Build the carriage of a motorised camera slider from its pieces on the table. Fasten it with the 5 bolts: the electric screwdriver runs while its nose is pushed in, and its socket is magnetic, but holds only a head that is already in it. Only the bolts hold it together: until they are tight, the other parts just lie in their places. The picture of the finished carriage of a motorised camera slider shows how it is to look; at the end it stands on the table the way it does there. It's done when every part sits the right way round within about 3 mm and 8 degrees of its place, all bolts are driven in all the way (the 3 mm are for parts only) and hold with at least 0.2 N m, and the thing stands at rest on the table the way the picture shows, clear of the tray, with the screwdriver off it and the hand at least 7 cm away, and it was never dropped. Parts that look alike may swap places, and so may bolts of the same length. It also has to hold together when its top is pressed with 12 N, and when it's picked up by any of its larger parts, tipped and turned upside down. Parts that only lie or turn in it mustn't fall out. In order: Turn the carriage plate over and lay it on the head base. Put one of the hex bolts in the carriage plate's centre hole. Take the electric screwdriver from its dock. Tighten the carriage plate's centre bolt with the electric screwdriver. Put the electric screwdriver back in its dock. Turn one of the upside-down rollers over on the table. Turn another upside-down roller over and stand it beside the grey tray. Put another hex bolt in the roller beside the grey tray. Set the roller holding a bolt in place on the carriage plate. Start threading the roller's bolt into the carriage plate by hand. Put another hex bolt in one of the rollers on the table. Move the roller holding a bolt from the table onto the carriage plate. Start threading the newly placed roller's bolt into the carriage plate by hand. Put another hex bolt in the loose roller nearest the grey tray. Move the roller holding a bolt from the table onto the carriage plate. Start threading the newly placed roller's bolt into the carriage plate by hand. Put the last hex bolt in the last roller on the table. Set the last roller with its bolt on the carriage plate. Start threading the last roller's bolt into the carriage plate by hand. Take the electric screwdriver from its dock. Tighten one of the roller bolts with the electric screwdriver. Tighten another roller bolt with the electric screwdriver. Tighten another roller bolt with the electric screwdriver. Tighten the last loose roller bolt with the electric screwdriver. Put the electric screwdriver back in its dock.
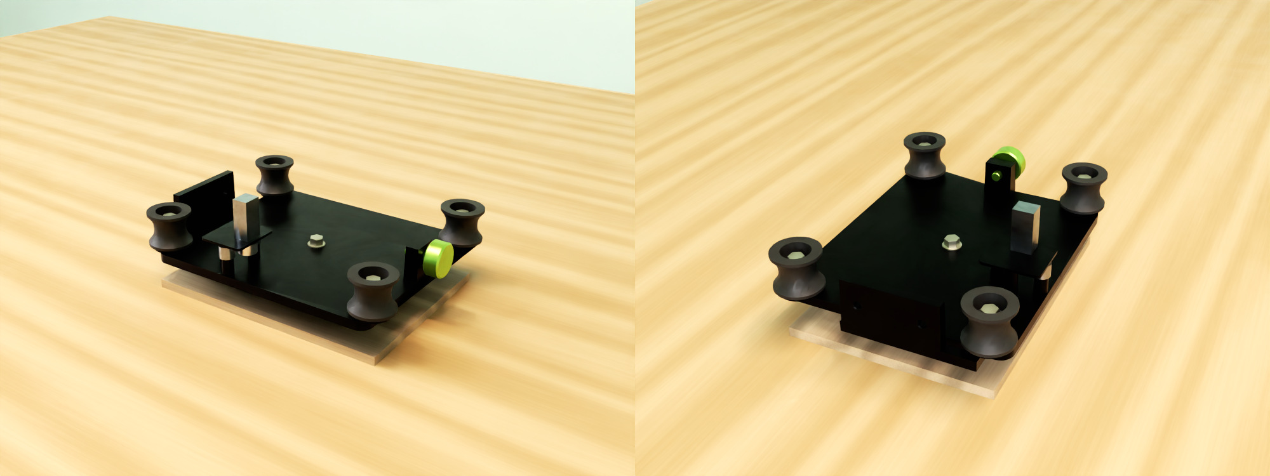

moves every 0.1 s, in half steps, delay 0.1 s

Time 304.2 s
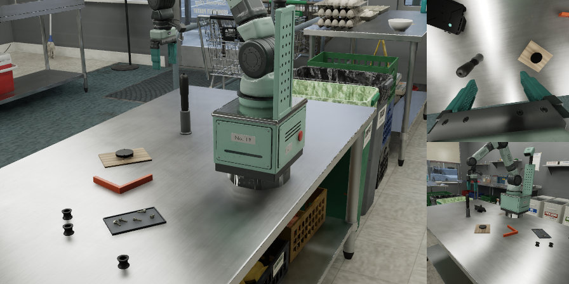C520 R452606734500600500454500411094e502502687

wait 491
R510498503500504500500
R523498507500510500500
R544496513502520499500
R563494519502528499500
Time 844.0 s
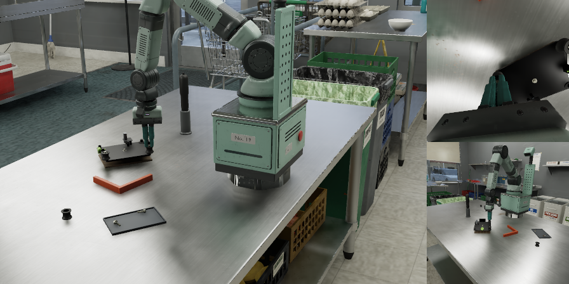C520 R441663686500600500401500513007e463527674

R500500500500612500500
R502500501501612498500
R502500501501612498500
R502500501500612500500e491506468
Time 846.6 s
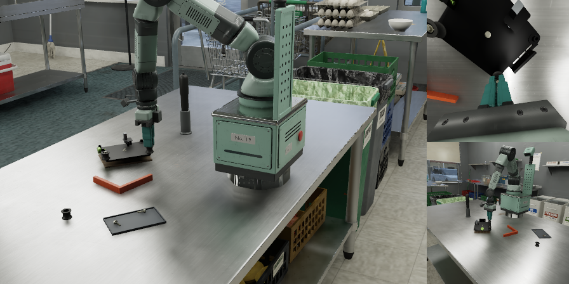C520 R441663686500600500528500596011e459530660

R499490502500500500507
R499486502
R499486502
R498488499
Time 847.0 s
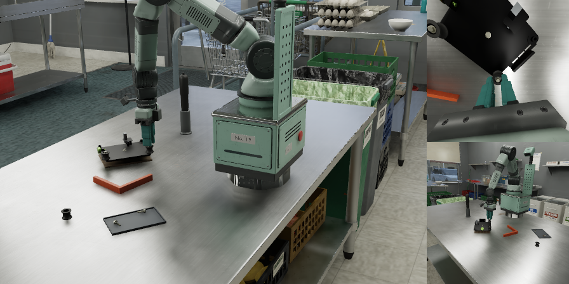C520 R441661687500600500529500596018e461528658

R498492499
hold
hold
hold
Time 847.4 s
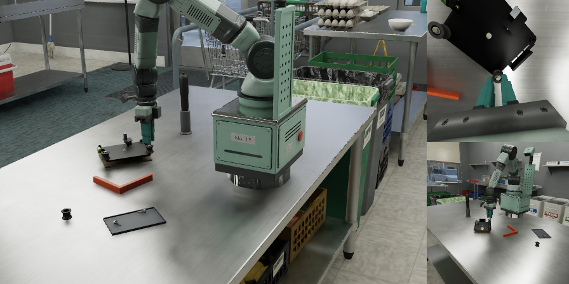C520 R441660687500600500528500596018e461528658

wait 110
R500500500500486500500
R502500501500450500500
R502500499500416500500
R500500500500404500500
R500500500500400500500
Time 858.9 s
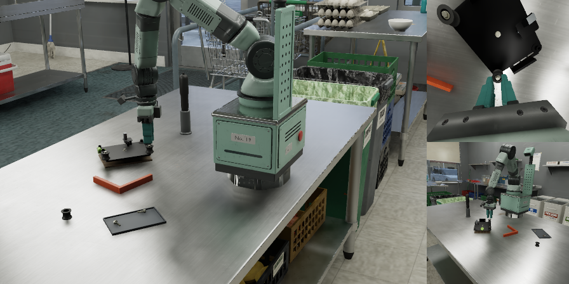C520 R441660686500600500489500599018e462526663

R500500500500402500500
R494500492500412500497
R481502473499440504500
R465502450494462505500
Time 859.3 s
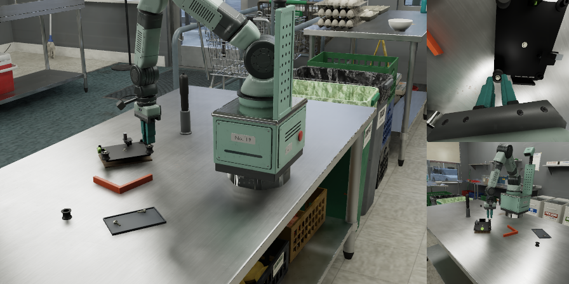C520 R440660685500600500431500573015e463525667

R454504432492470506500
R447504419492468506500
R449504412489466507500
R453502406489464507500
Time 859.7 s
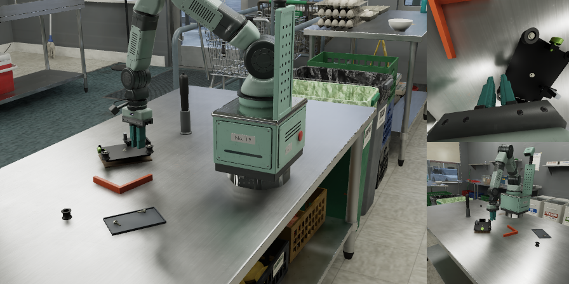C520 R430661671497600494416500555015e462527662

R462502409488464505500
R466502404488462505500
R474502407488462505500
R480502408488462505500
